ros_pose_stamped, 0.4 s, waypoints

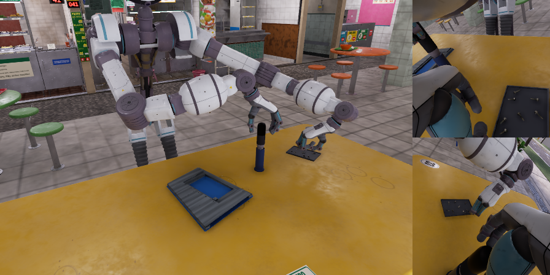R 591 338 967, -7 -5 -100, 34 94 -7, 69, tips 22 13 153, 34 103 155, 9 103 154. L 634 593 815, -13 4 -99, 43 90 -2, 7, tips 24 -38 133, 26 -78 136, 9 -54 93. Base. Camera 1529 -368 1458, -83 38 -42, 43 90 -3
right_pose: {position: {x: 0.5914, y: 0.3381, z: 0.9670}, orientation: {x: -0.173, y: -0.984, z: 0.033, w: 0.029}}
right_gripper: {position: 0.0695}
right_thumb: {thumb_x: 0.0216, thumb_y: 0.0132, thumb_z: 0.1529}
right_index: {index_x: 0.0337, index_y: 0.1032, index_z: 0.1548}
right_middle: {middle_x: 0.0087, middle_y: 0.1029, middle_z: 0.1542}
left_pose: {position: {x: 0.6335, y: 0.5930, z: 0.8149}, orientation: {x: -0.221, y: -0.973, z: -0.004, w: 0.066}}
left_gripper: {position: 0.0073}
left_thumb: {thumb_x: 0.0240, thumb_y: -0.0384, thumb_z: 0.1334}
left_index: {index_x: 0.0263, index_y: -0.0781, index_z: 0.1357}
left_middle: {middle_x: 0.0085, middle_y: -0.0542, middle_z: 0.0928}
base: {forward: 0.0000, left: 0.0000, turn_left: 0.000}

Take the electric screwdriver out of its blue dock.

right_pose: {position: {x: 0.5901, y: 0.3382, z: 0.9136}, orientation: {x: -0.173, y: -0.984, z: 0.032, w: 0.028}}
right_gripper: {position: 0.0677}
right_thumb: {thumb_x: 0.0215, thumb_y: 0.0141, thumb_z: 0.1530}
right_index: {index_x: 0.0337, index_y: 0.1012, index_z: 0.1548}
right_middle: {middle_x: 0.0087, middle_y: 0.1020, middle_z: 0.1542}
left_pose: {position: {x: 0.6337, y: 0.5929, z: 0.8151}, orientation: {x: -0.221, y: -0.973, z: -0.004, w: 0.066}}
left_gripper: {position: 0.0072}
left_thumb: {thumb_x: 0.0242, thumb_y: -0.0377, thumb_z: 0.1336}
left_index: {index_x: 0.0262, index_y: -0.0783, index_z: 0.1356}
left_middle: {middle_x: 0.0085, middle_y: -0.0543, middle_z: 0.0923}
base: {forward: 0.0001, left: 0.0000, turn_left: 0.000}
